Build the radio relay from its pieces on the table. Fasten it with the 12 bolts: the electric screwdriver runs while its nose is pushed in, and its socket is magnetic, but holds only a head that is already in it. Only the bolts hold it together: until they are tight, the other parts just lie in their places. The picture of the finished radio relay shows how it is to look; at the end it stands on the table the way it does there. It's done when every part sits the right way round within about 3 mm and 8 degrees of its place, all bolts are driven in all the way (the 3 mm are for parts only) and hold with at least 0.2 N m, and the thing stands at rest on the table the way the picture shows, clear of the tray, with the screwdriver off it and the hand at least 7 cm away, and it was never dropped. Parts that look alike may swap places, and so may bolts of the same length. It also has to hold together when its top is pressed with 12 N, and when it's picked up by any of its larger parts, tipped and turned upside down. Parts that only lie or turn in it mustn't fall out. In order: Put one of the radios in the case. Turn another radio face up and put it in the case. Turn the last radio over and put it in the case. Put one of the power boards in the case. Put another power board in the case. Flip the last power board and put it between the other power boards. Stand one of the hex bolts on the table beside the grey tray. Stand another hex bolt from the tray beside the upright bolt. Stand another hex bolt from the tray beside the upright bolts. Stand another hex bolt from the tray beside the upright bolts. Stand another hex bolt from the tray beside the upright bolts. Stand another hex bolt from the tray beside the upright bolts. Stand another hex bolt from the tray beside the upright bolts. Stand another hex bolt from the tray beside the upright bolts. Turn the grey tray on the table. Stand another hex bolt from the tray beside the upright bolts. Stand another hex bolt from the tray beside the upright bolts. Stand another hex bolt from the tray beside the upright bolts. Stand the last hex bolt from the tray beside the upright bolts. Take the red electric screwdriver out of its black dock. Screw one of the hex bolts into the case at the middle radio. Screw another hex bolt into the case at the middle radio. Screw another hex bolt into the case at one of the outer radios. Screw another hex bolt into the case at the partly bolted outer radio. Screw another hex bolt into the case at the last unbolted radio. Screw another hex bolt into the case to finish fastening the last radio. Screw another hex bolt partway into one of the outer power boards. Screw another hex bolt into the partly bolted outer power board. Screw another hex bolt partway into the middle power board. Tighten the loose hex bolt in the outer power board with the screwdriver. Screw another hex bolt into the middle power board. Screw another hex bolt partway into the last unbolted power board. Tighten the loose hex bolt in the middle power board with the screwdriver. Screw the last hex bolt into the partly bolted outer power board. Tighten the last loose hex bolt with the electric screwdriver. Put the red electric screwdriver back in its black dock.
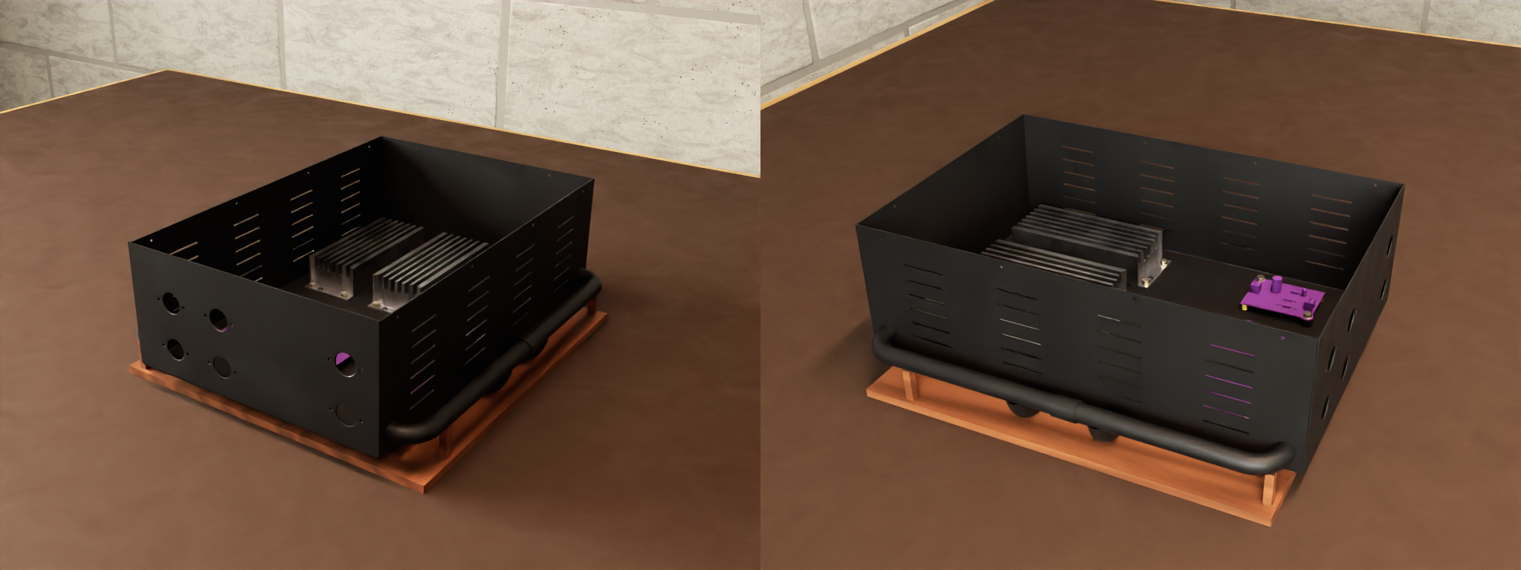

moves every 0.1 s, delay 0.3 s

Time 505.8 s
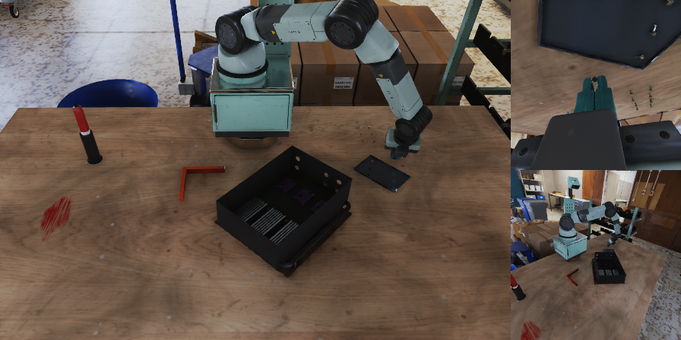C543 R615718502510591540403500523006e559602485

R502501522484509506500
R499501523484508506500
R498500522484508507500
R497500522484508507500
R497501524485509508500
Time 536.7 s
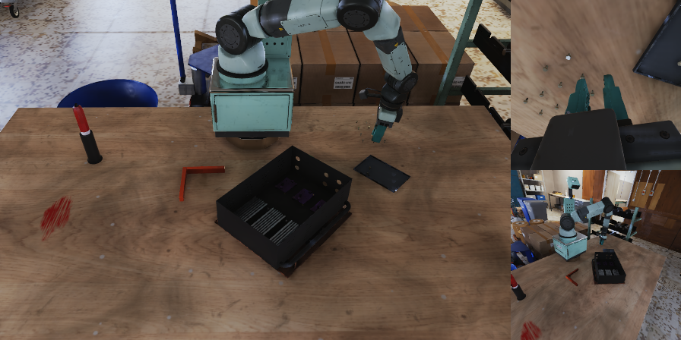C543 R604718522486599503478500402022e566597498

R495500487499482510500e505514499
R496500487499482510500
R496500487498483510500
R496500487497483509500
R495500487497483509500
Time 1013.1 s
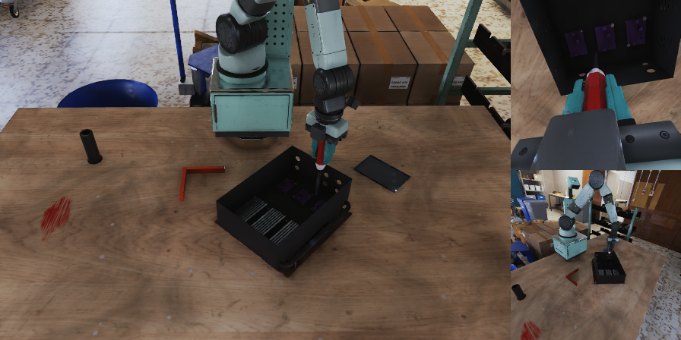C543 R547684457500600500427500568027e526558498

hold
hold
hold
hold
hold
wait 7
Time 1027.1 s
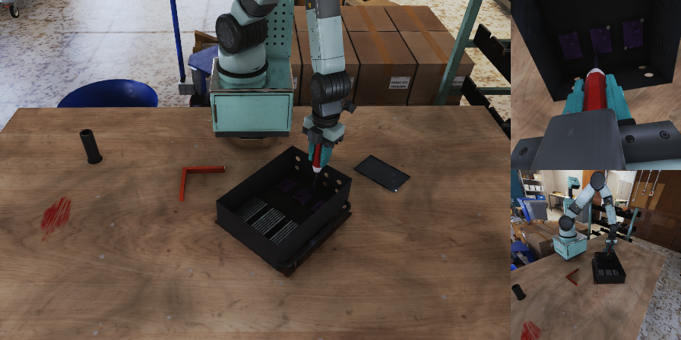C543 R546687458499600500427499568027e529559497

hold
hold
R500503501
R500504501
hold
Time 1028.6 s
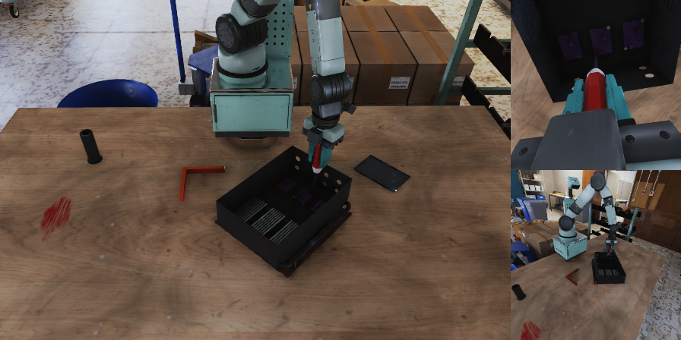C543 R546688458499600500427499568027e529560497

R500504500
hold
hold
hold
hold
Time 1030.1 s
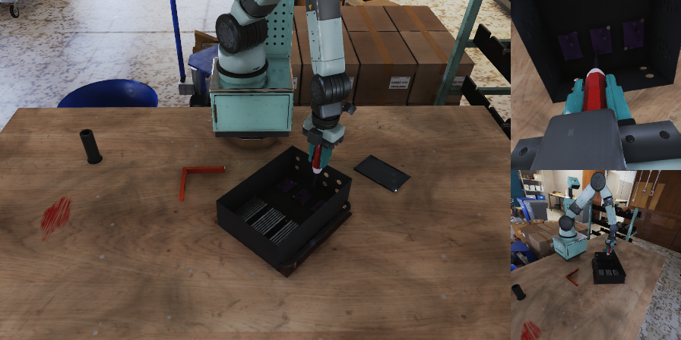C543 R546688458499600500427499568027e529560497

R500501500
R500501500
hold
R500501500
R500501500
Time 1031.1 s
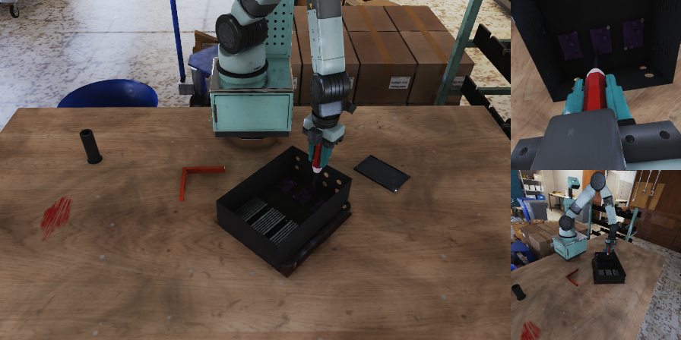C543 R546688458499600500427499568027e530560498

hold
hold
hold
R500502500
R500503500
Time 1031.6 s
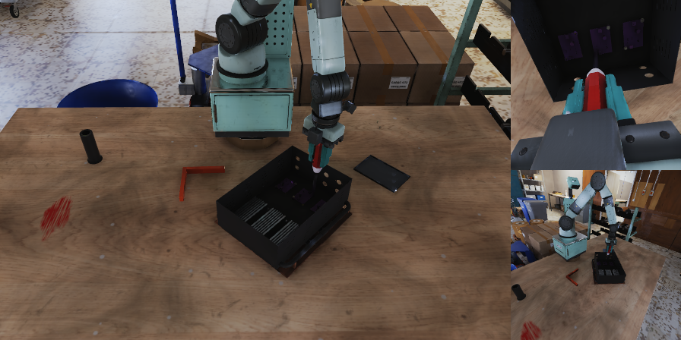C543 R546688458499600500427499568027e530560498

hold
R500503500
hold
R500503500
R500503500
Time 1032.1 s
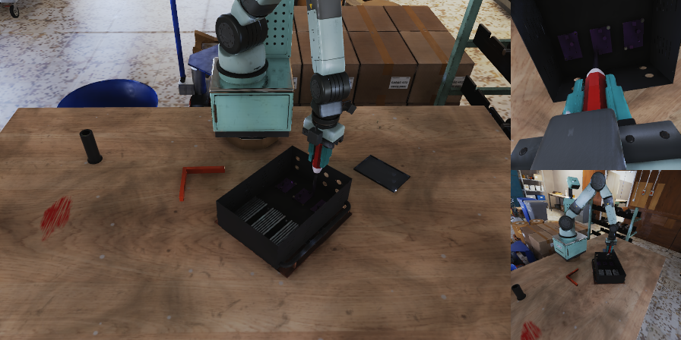C543 R546688458499600500427499568027e530560498

hold
R500503500
hold
R500504500
hold
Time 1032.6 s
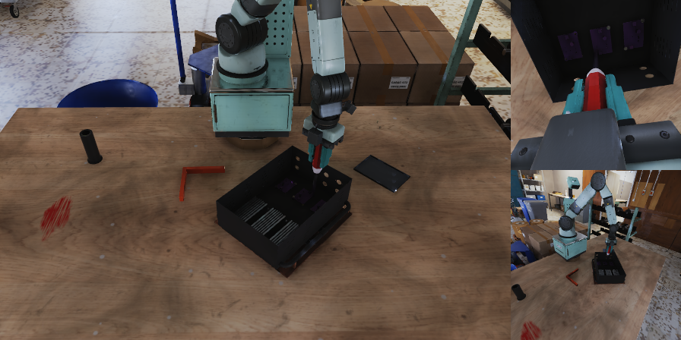C543 R546688458499600500426499568027e530560498

hold
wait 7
R500500500
R500498500
R500496500
R500495500
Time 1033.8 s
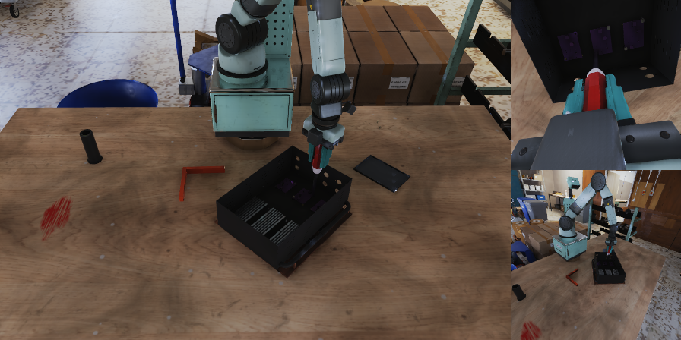C543 R546688458499600500427499568027e531560498

R500493500
R500493500
hold
R500498500
hold
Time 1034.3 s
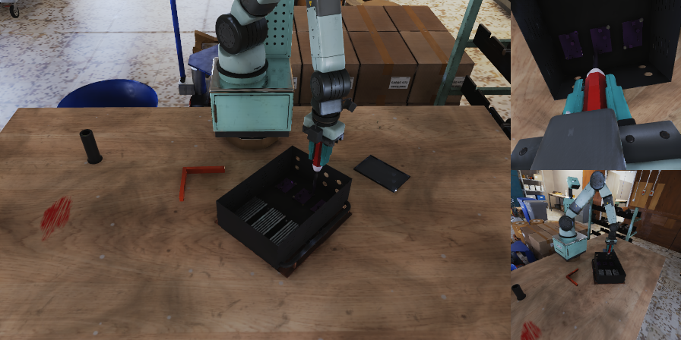C543 R546686458499600500427499568027e530559499

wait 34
R500491500
R500480500
R500468500
R500463501
R502460502
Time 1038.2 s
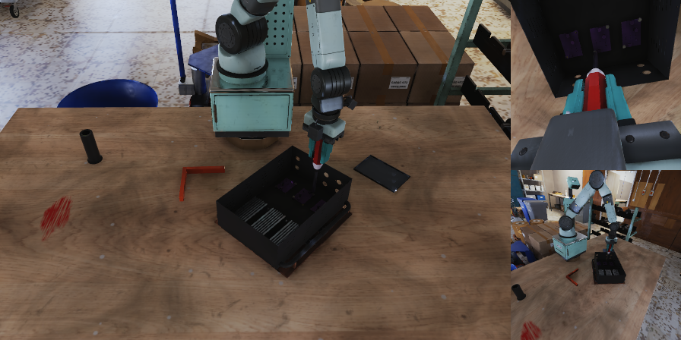C543 R546683458499600500427499568027e529558500

R503462503500499500500
R507467505500498500500
R512471507500496500500
R519476511500494500500
R524482513500492500500
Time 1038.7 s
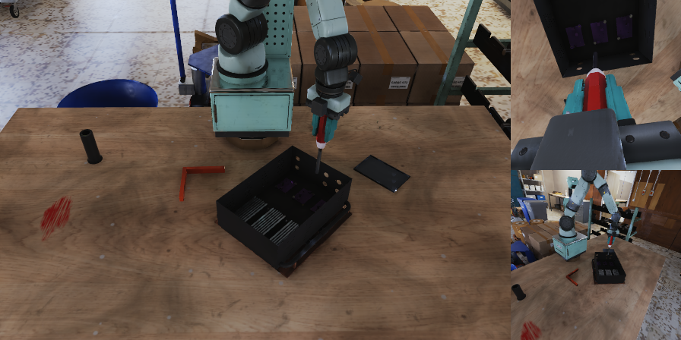C543 R547665459499600500426499567027e522550511

R528490516500491500500
R532496518500490500500
R539499522500488500500
R543500526500486500500
R545499530500485500500
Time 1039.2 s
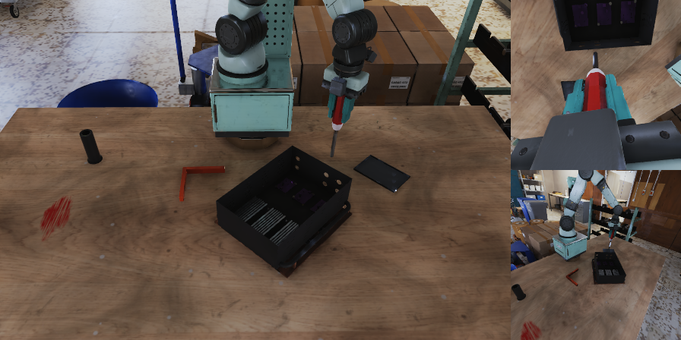C543 R558656466499600500418499558027e520547518

R544499532501485500500
R541499535501486499500
R540500540500486499500
R536501541500486499500
R535501542500486500500
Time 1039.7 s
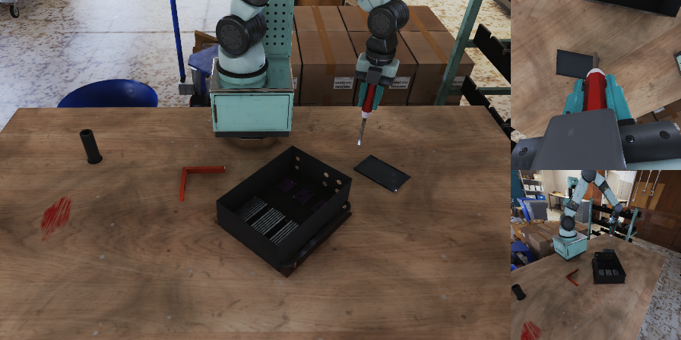C543 R580656480499600500407499536027e527549520

R532503543500486500500e513506504
R532506546500486500500
R527511543500487499500e515508500
R524516544501487499500
R521522543501488500500
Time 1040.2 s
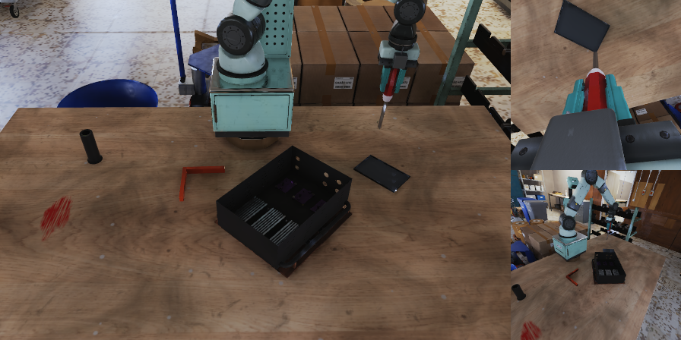C543 R598657502499600499401499511027e535552525

R518526544500488500500
R516528545500489500500
R513529545500489499500
R513528542500490500500
R512527539500490500500
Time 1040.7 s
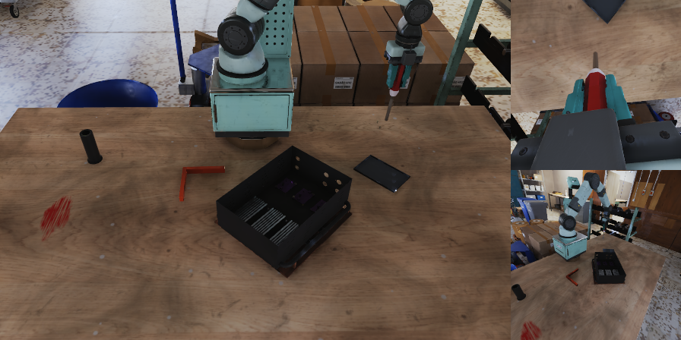C543 R609668524499600499401499489027e545557528

R511523532500492500500
R508521526501493499500
R506519520500495499500
R505518513500497500500
R503517507
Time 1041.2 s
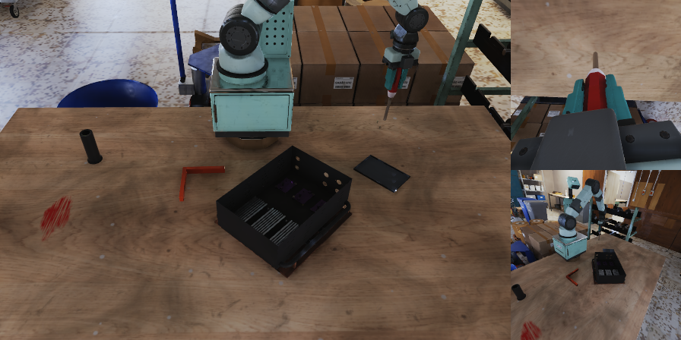C543 R615681543500600499404499473027e556566535

R501516501
R499511500
hold
R500500500
hold
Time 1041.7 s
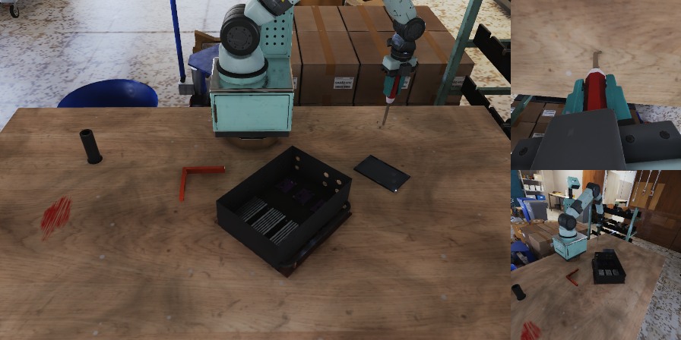C543 R617691548500600500405500469027e562572538

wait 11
R497499500
R495499499
R494499499
R494500499
R496500499
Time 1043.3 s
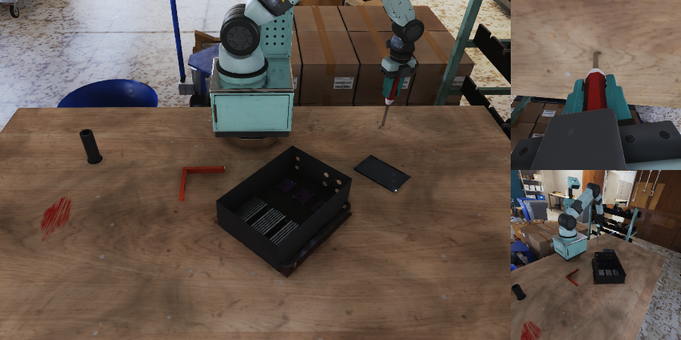C543 R616691548500600500405500469027e563572538

R498499499
hold
hold
hold
hold
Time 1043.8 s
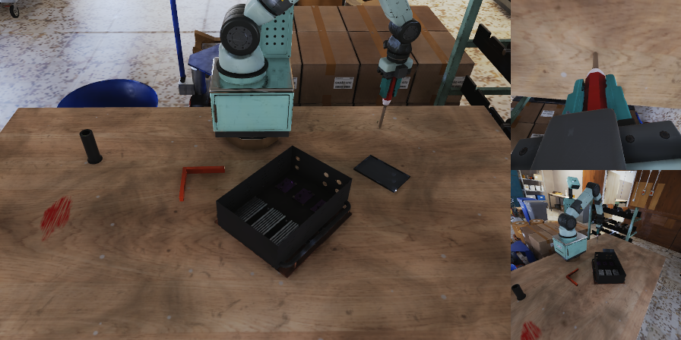C543 R614691548500600500405500469027e562571538

hold
hold
hold
R500500502499500499500
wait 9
R500500500
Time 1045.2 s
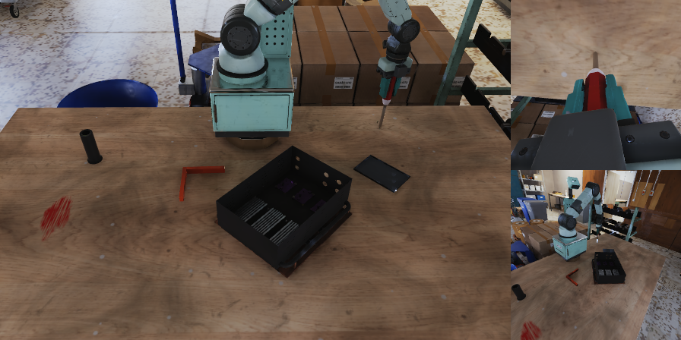C543 R614692548501600499405500469027e561571539

hold
R500500500
R500500500
hold
R500500500
R500500500
R500501500
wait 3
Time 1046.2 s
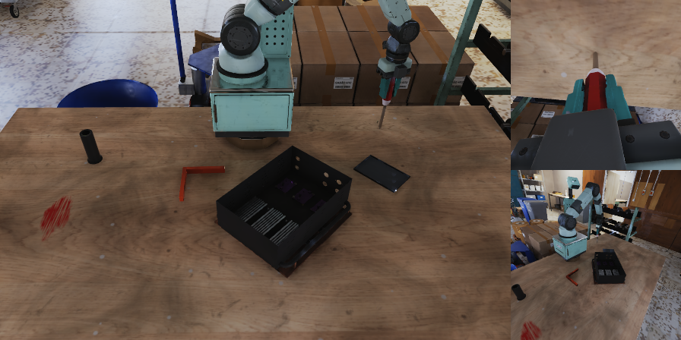C543 R614692548501600499405500469027e562571539

hold
hold
hold
R500500500
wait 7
Re500499511
hold
R500500500500504500500
R500500500500510500500
R500500500500514500500
R501500501499515500500
R501500501499515500500
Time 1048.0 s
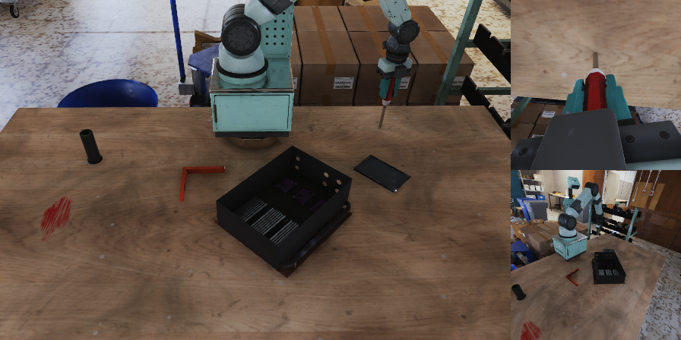C543 R614692548501600499404500471027e562571542

R501500500500514500500
R500500500500511500500
hold
R500499501
hold
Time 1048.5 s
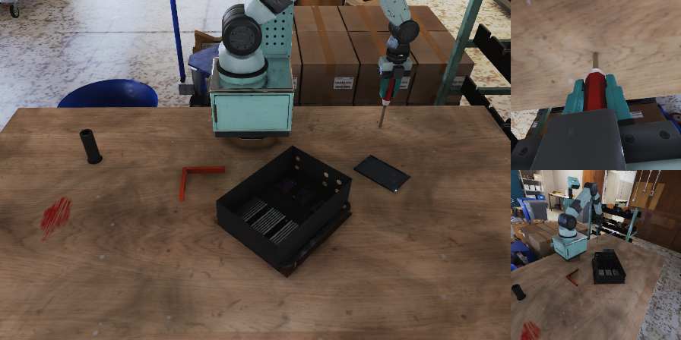C543 R614692548500600498400500496027e562571545

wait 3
R500500500
R500501500
hold
R500502500
hold
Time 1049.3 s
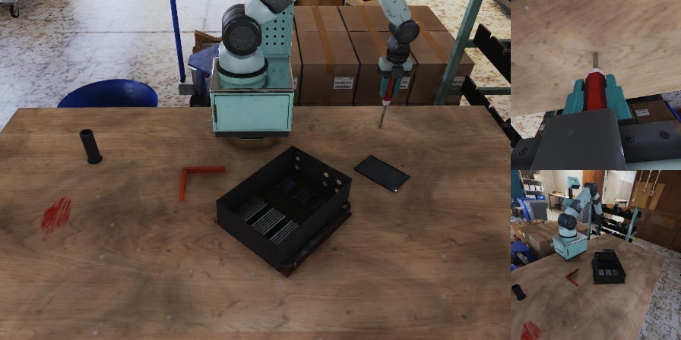C543 R614693548500600498400500500027e562571546

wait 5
Re500501503
hold
hold
hold
hold
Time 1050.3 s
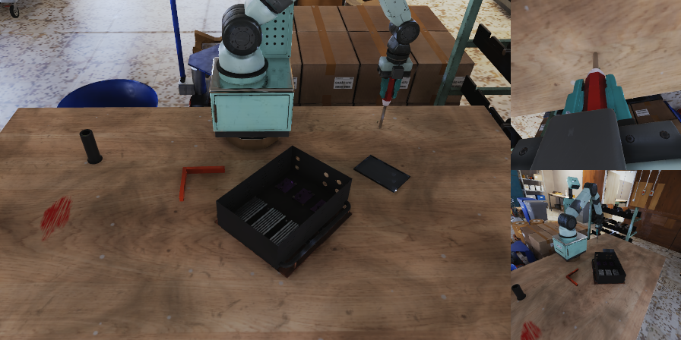C543 R615693548500600498400500500027e562572546

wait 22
R499500499
R499494498
R499487496
R499481491500502500500
R497480485500503500500
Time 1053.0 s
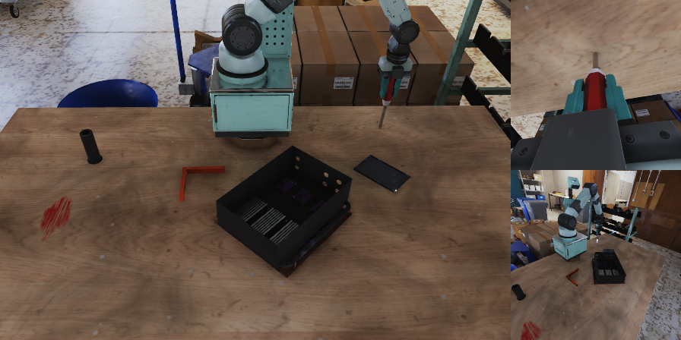C543 R614693548500600498400500500027e562571547

R496478478500504500500
R495475471500504500500
R493471465500505500500
R491468459500507500500e479483470
R490467456500507500500e477484463
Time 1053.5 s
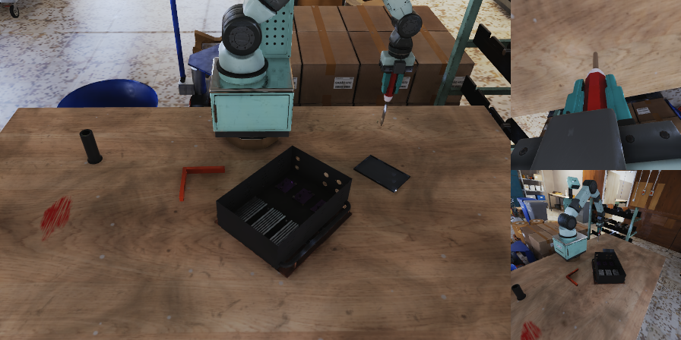C543 R613684542500600498400500504027e557566543

R489466452500508500500
R488469454500507500500
R487471453500508500500
R484475449500508500500
R480480450500509500500
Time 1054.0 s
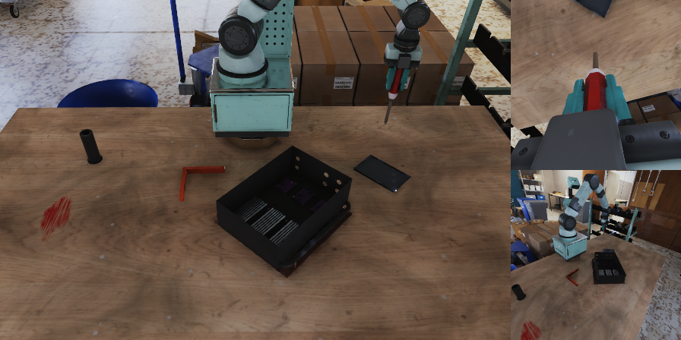C543 R608668522500600498401500515027e546558530

R475486450500509500500
R472490452500509500500
R469495452500509500500
R467497450500510501500
R465500452500510501500
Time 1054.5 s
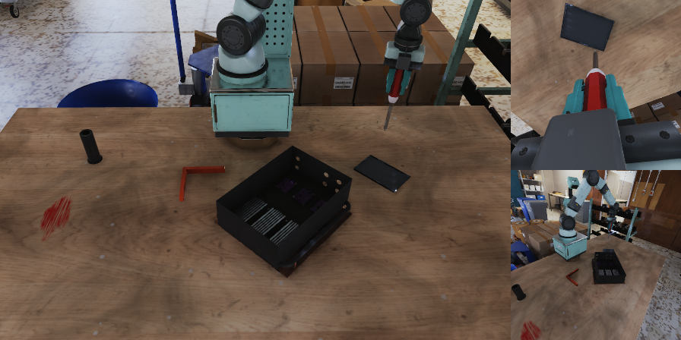C543 R599657496500600499405500530027e536553522

R463501454500510500500
R460501457500509500500
R456499460500509500500
R453499463500510500500
R453499467500510500500
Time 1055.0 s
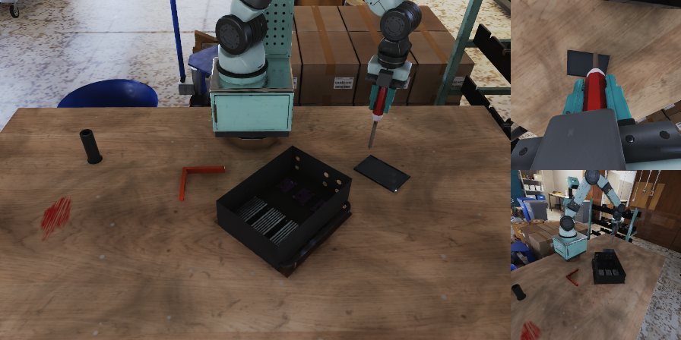C543 R582656472500600499411500545027e529552514

R453500470500509500500
R459501475500508500500
R466506478500507501500
R473510481500506501500
R477518485500505500500
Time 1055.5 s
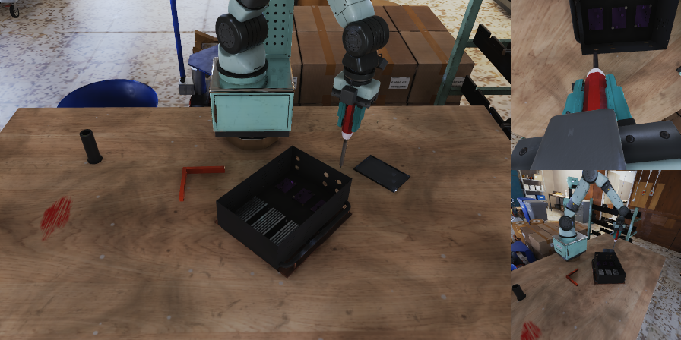C543 R559656454500600500420500559027e520550509

R482525488500504500500
R490531492
R496534495
R499535498
R500535499
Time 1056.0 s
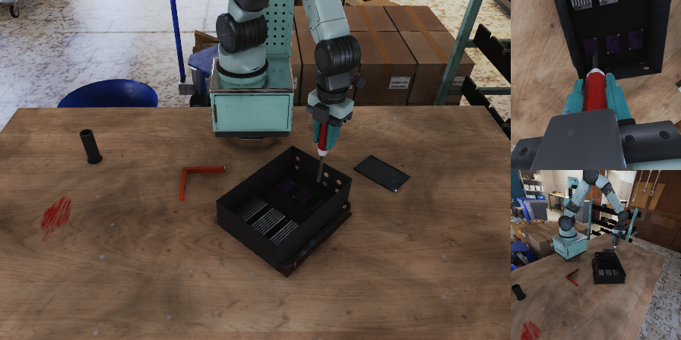C543 R545663445500600500426500567027e518552502

R500530500
R500521501
R500511501
R500504500
hold
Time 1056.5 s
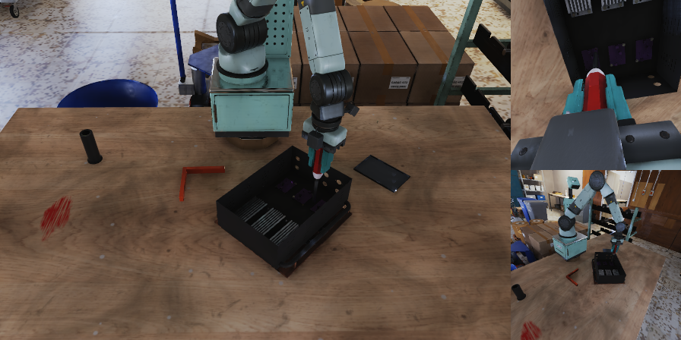C543 R544681444499600500426499568027e524560493

hold
hold
hold
hold
hold
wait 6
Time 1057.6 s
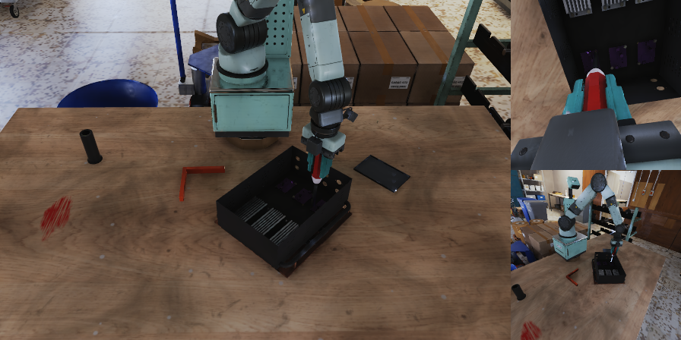C543 R544684444499600500426499568027e524561491

hold
hold
hold
hold
hold
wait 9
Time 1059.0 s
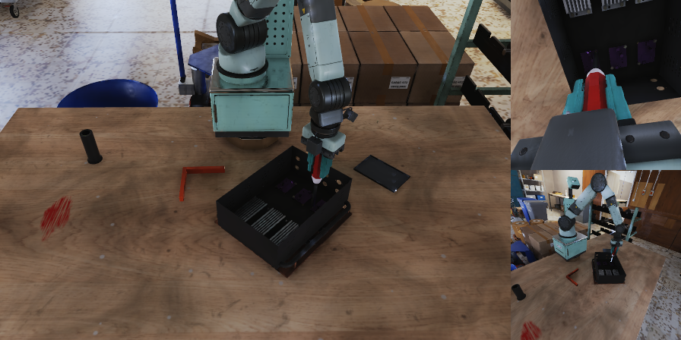C543 R544684444499600500426499568027e524561491

hold
hold
hold
hold
hold
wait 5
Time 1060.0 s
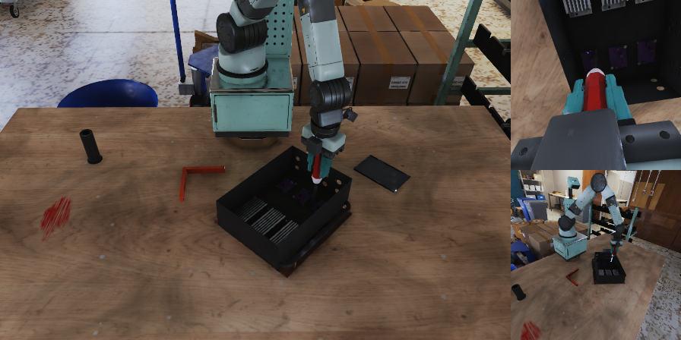C543 R544684444499600500426499568027e524561491

hold
hold
hold
hold
hold
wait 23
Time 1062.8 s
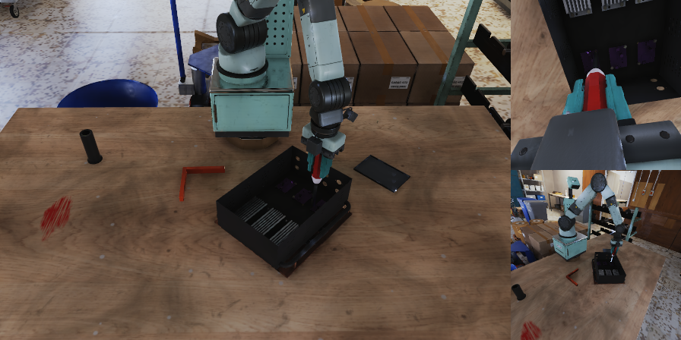C543 R544684444499600500426499568027e524561491

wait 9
R499500501
R499502501
R499502501
R500502500
hold
R500500500
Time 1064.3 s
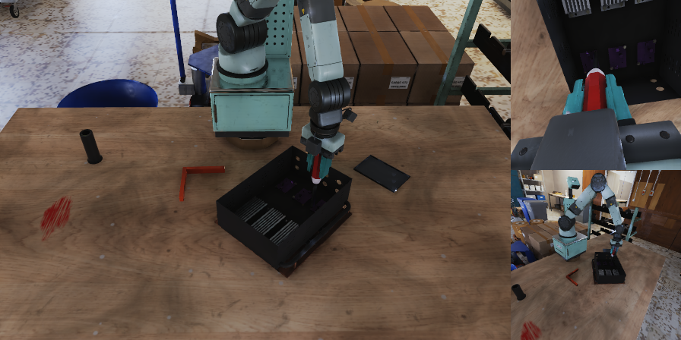C543 R543685444499600500426499568027e524561491

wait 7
R499500498501500499500
hold
hold
hold
R500499500
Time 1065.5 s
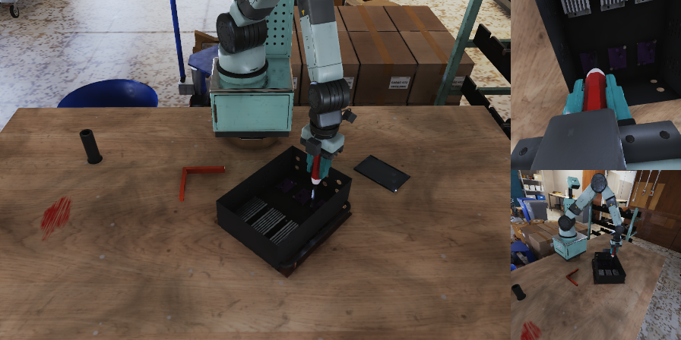C543 R543685444500600500426500568027e524562490

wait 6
R500500500
hold
R500501500
hold
hold
R500500500
hold
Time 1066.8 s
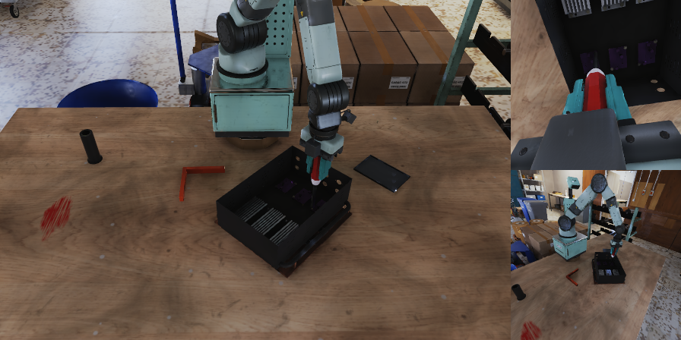C543 R543685444500600501426500568027e524562490

hold
R500500500
hold
R500500500
R500500500
hold
R500500500
R500500500
R500501500
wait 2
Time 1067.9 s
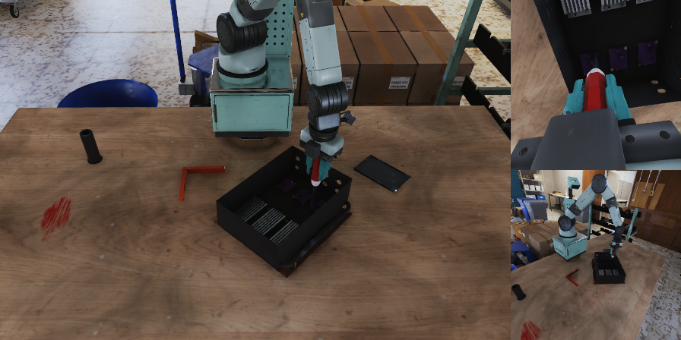C543 R543686444500600501426499568027e524563489

R500500500
hold
hold
R500500500
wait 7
Re505501502
hold
hold
hold
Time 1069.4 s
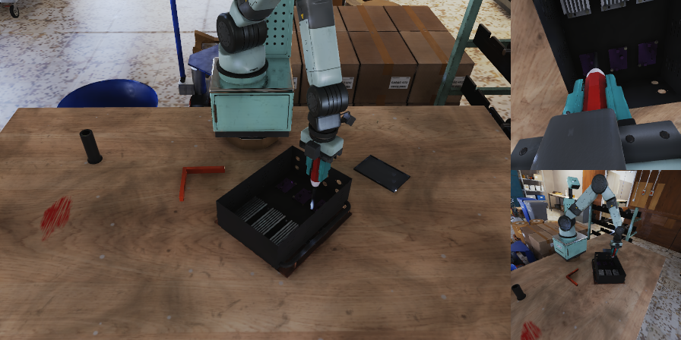C543 R543687444500600501426499568027e524563489

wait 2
R500501500
R500502500
R500503499
R500504499
hold
R500503500
R500503500
